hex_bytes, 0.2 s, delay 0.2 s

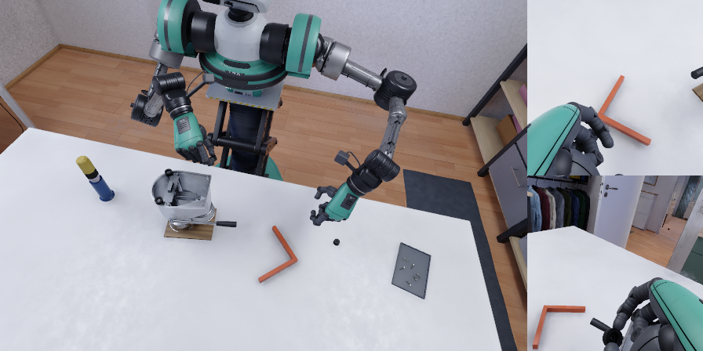R -104 589 489, 46 88 -15, 8 -21 -97, 7, tips 18 31 107, 19 60 108, 7 45 63, -10 43 56, -22 42 51. L 178 686 419, -45 77 46, 26 -38 89, 18, tips 17 -24 106, 17 -70 107, 7 -44 74, -10 -40 66, -22 -39 60. Base. Camera 851, 4 80 60, 100 -5 0

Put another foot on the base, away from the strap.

7B17F883A8FA67E81CFFF8008008007F380480A80080080080080080080080080069A7C38458A86958D2D04800800800800800800800800800800800800800800800800800800
